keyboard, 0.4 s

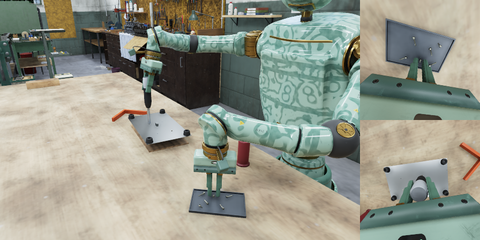R -145 290 1082, -24 96 -13, -48 0 88, 31. L 86 470 628, 0 100 0, -99 0 14, 12. Base. Camera 1251, -1 37 93, 100 2 0

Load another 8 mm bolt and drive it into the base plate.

R> a1 f1 x31 L> d1 r13 w7
